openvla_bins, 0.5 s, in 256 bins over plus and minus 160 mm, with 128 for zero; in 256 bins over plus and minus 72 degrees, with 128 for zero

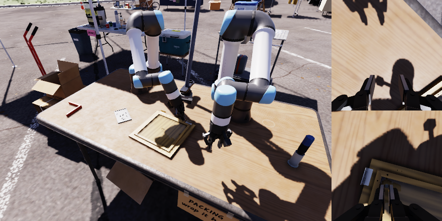R 106 38 1070, 39 80 45, -32 57 -75, 6. L 230 160 813, 3 80 60, -98 14 -14, 40. Camera 773, -3 -80 -60

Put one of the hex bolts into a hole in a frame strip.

138 148 138 126 131 126 18 128 128 128 128 128 128 119
